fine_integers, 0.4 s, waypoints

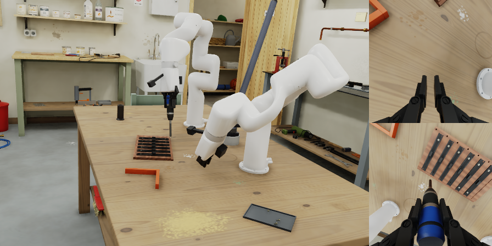R 365 69 232, 1 21 -98, 21 -96 -20, 31. L 336 416 95, -8 -53 -84, -85 -40 34, 13. Camera 874 1490 560, -37 -89 -27, -93 36 7
36465,6854,23198,-29183,-3087,-427,3131,33645,41628,9530,22430,-13059,2756,1304

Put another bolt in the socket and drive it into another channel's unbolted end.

35593,1865,19326,-31441,-60,-6,0,29587,49844,8611,25643,-5659,-1498,1304
